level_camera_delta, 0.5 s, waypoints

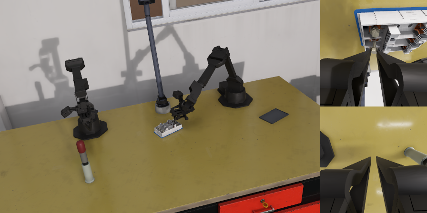R -453 906 1457, 0 100 0, 27 0 -96, 9. L -14 1039 1698, -46 79 41, -81 -19 -55, 10. Camera 1095, -5 49 87, 99 10 0

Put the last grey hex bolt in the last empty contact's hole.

R500500500 L500503500500500500490
